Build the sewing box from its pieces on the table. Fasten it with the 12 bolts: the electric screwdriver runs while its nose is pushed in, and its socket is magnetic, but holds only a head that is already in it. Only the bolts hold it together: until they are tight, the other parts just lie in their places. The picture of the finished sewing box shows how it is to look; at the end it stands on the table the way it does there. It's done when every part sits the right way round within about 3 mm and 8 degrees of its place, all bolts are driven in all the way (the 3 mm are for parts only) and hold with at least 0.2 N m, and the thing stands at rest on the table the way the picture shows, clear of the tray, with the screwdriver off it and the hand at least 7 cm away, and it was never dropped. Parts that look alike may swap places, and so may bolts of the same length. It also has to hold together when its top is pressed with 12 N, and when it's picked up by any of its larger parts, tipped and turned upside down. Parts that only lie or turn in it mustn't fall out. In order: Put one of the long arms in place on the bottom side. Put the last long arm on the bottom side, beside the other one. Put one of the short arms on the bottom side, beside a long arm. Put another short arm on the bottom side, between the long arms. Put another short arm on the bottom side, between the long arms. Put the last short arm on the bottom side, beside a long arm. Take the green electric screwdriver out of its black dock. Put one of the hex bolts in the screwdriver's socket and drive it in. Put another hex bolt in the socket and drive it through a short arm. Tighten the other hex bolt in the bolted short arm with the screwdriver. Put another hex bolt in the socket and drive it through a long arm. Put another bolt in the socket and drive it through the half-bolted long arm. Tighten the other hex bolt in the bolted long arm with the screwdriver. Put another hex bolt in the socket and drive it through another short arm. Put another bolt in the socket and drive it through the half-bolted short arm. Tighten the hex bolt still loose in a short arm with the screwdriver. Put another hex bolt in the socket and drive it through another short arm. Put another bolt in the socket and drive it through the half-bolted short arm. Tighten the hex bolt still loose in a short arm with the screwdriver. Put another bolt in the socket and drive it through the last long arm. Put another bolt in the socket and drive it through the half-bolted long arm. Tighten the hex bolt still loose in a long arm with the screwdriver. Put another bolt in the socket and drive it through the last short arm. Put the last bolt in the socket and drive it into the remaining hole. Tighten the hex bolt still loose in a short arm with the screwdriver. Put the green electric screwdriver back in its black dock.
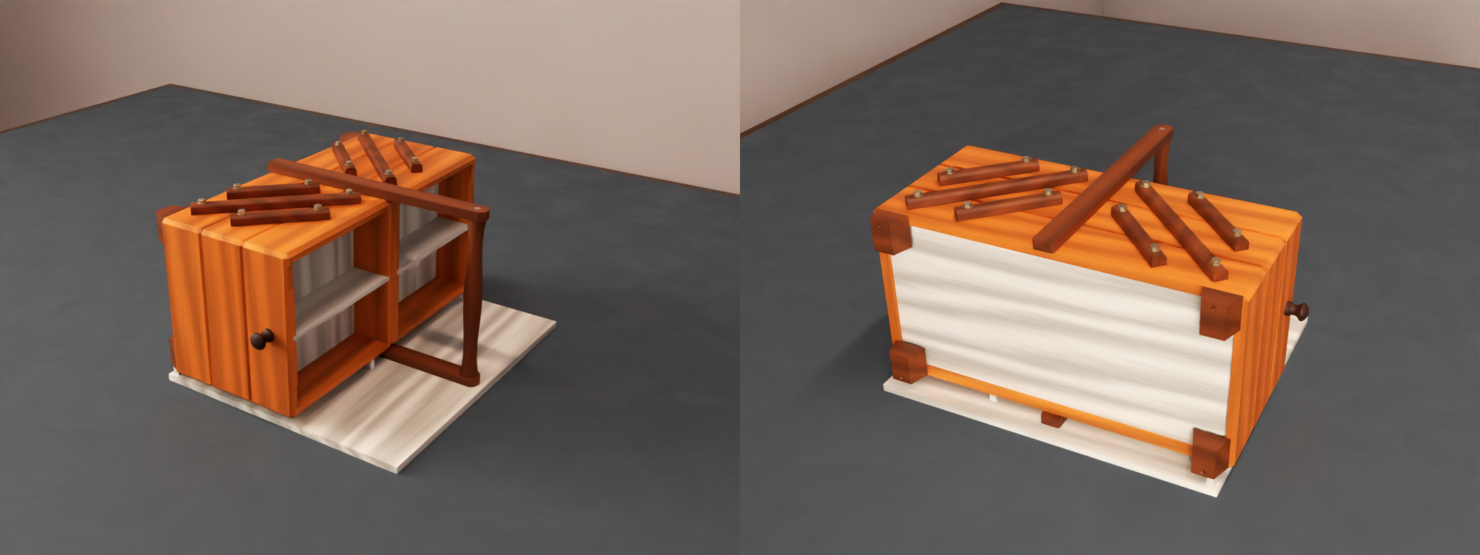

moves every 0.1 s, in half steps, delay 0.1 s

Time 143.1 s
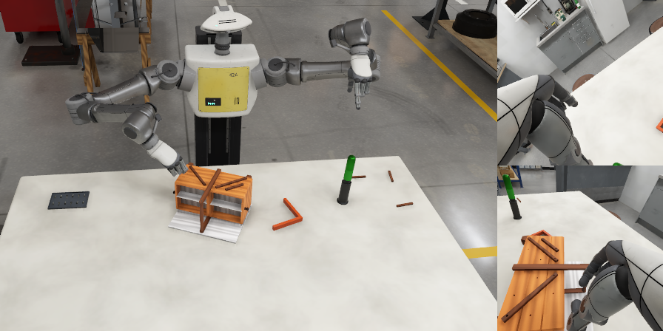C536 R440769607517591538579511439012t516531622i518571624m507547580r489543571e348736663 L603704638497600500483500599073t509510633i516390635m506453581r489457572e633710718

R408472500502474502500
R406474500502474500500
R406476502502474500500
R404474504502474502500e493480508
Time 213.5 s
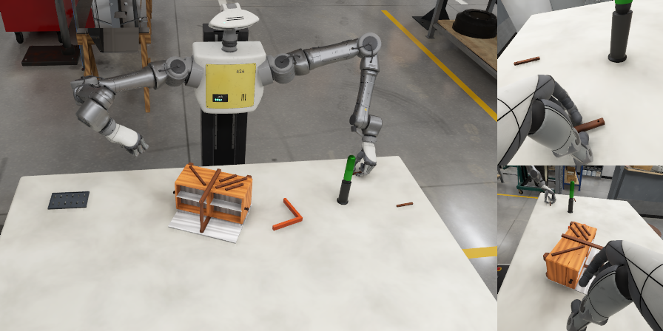C536 R408758616501591542595512472012t516531622i518571624m507547580r489543571e352728677 L634829690456590494464489593007t517466622i518432624m507453580r489456571e640705762

hold
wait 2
L500500502
L500502502
hold
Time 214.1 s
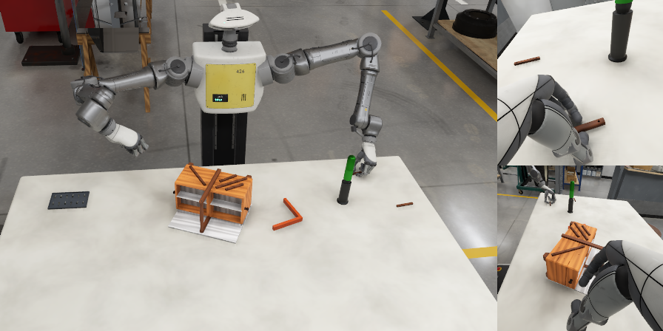C536 R408758616501591542595512472012t516531622i518571624m507547580r489543571e352728677 L635829690457590493464489593007t517466622i518432623m507453580r489456571e640705761

L500502502
Lt500497500i500501501
Lt500496500i500504501
Lt500499500i500501501
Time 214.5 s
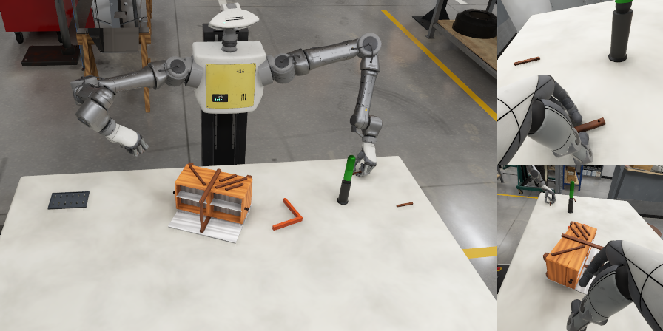C536 R408758616501591542595512472012t516531622i518571624m507547580r489543571e352728677 L635829690457590493464490593006t517465623i518433623m507453580r489456571e640705761

Lt500496499i500503499m500500499r500500499
Lt501494498i501504498m500500496r500500497
L498502502t501493498i501505498
Lt500495499m500500497r500500497
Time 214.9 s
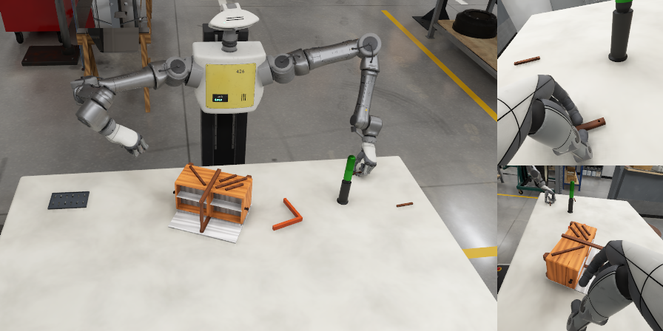C536 R408758616501591542595512472012t516531622i518571624m507547580r489543571e352728677 L634829690457590493464489593000t518459621i519438622m507453577r489456569e640705761

Li500502500m500500497r500500497
L500500502t500497499i500503499m500500497r500500497
Lt500496499i500504499m500500497r500500497
L500502502t500496499m500500497r500499497
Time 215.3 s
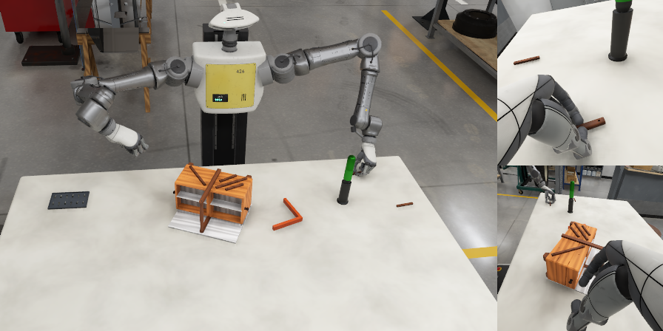C536 R408758616501591542595512472012t516531622i518571624m507547580r489543571e352728677 L634829690457590493464489593000t518459621i519438622m507453574r489456566e640705761

Lt500496499m500500497r500499497
Lt500496499m500500497r500499497
Lt500496499m500500497r500499497
Lt500496499m500499497
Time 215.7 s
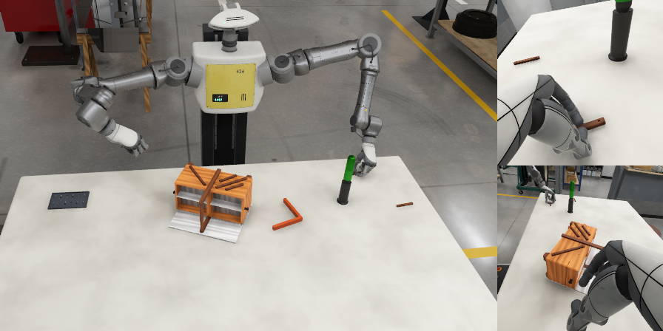C536 R408758616501591542595512472012t516531622i518571624m507547580r489543571e352728677 L634829690457590493464489593000t518459622i519438622m507453570r489455562e640705761

Lr500499499
Lr500499499
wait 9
Lt500496498
Lt500496498
Lt500496499
L500500502t500495499
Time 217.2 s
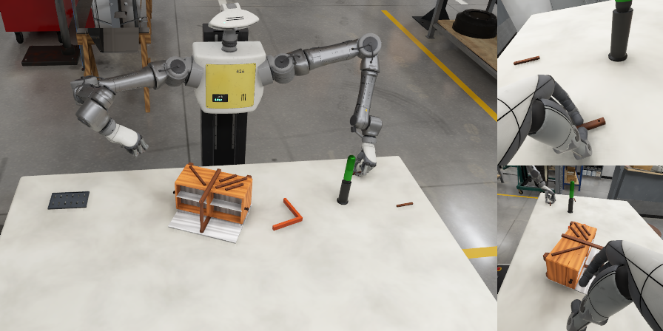C536 R408758616501591542595512472012t516531622i518571624m507547580r489543571e352728677 L635829690457590493464489593000t518459621i519438622m507452568r489453560e640705761

L498490502500502500500t500495499
L494478500500504500500t500495498
L483456489500512500500t500495498i501505498
L469434480500522500500t500495498
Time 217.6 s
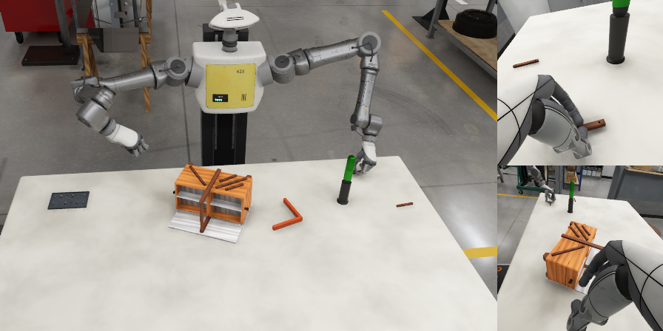C536 R409758616501591542595512472012t516531622i518571624m507547580r489543571e352728677 L633824689457590495468489594000t518458622i519438623m507452568r489453560e639703764

L460420475500530500500t500495498
L454414473500534502500t500495498
L452410469500536502500t500495498
L454410467500536502500t500495498
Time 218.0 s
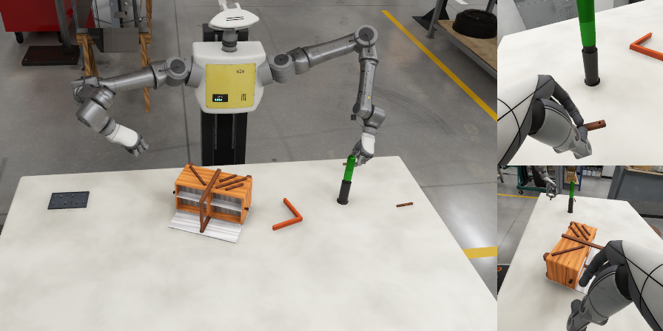C536 R408758616501591542595512472012t516531622i518571624m507547580r489543571e352728677 L625807683457590506491490599000t518458622i519438623m507452568r489453560e637700770

L454408465500536502500t500495498
L452406465502536502500t500495498
L454408465502536502500t500495498
L458412465500536502500t500495498
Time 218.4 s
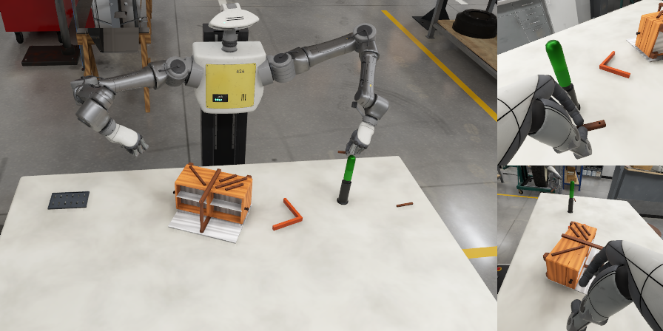C536 R408758616501591542595512472012t516531622i518571624m507547580r489543571e352728677 L615785675461590519521489597000t518458622i519439623m507452568r489453560e637699769

L452418463500540502500t500495498
L442426460500544502500t500495498
L431446455502552502500t500495498
L421468453502560500500t500495498
